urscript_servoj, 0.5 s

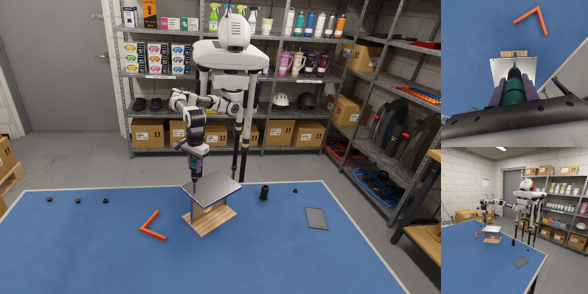R joints 63 106 -87 79 -74 96 61, 779 -215 1092, 0 0 -100, -68 -73 0, 32. Torso joints 683. Base. Camera 1649 -239 1700, -86 12 -50, 10 99 7
servoj([1.0960, 1.8554, -1.5127, 1.3794, -1.2999, 1.6802, 1.0587])
rq_move(181)
set_torso([0.683])
set_base([0.000, 0.000, 0.0000])

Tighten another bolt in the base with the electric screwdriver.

servoj([1.0928, 1.8868, -1.5606, 1.3737, -1.2571, 1.6438, 1.0465])
rq_move(254)
set_torso([0.680])
set_base([0.000, 0.000, -0.0004])
